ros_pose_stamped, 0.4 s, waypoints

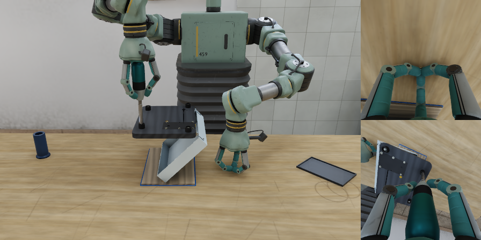R 607 -234 278, -1 2 -100, -11 -99 -2, 23, tips 0 -17 146, 21 10 146, -14 10 146. L 560 41 -2, 0 -1 -100, 77 64 0, 0, tips 0 8 131, 7 -4 131, -7 -4 131. Base. Camera 1416 -91 515, -93 -4 -37, -4 100 -1
right_pose: {position: {x: 0.6067, y: -0.2342, z: 0.2777}, orientation: {x: -0.998, y: 0.055, z: 0.007, w: 0.011}}
right_gripper: {position: 0.0226}
right_thumb: {thumb_x: 0.0000, thumb_y: -0.0171, thumb_z: 0.1463}
right_index: {index_x: 0.0213, index_y: 0.0102, index_z: 0.1463}
right_middle: {middle_x: -0.0141, middle_y: 0.0099, middle_z: 0.1461}
left_pose: {position: {x: 0.5603, y: 0.0410, z: -0.0021}, orientation: {x: 0.426, y: 0.905, z: -0.003, w: 0.001}}
left_gripper: {position: 0.0002}
left_thumb: {thumb_x: 0.0000, thumb_y: 0.0083, thumb_z: 0.1310}
left_index: {index_x: 0.0068, index_y: -0.0042, index_z: 0.1311}
left_middle: {middle_x: -0.0068, middle_y: -0.0041, middle_z: 0.1305}
base: {forward: 0.0000, left: 0.0000, turn_left: 0.000}

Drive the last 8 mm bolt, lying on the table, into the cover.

right_pose: {position: {x: 0.6070, y: -0.2331, z: 0.2772}, orientation: {x: -0.998, y: 0.055, z: 0.007, w: 0.010}}
right_gripper: {position: 0.0080}
right_thumb: {thumb_x: 0.0010, thumb_y: 0.0079, thumb_z: 0.1313}
right_index: {index_x: -0.0129, index_y: -0.0085, index_z: 0.1213}
right_middle: {middle_x: 0.0157, middle_y: -0.0064, middle_z: 0.1222}
left_pose: {position: {x: 0.5593, y: 0.0413, z: 0.0004}, orientation: {x: 0.426, y: 0.905, z: -0.003, w: 0.000}}
left_gripper: {position: 0.0000}
left_thumb: {thumb_x: 0.0000, thumb_y: 0.0070, thumb_z: 0.1307}
left_index: {index_x: 0.0044, index_y: -0.0026, index_z: 0.1294}
left_middle: {middle_x: -0.0058, middle_y: -0.0029, middle_z: 0.1296}
base: {forward: 0.0000, left: -0.0001, turn_left: 0.000}
